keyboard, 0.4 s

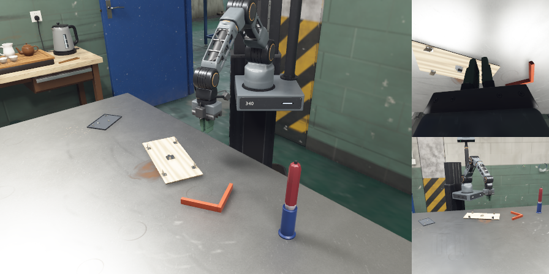R -4 588 1187, 1 100 1, 81 0 -59, 9. Base. Camera 1477, -1 47 88, 100 2 0

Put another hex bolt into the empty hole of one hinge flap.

B -67 0 0.1
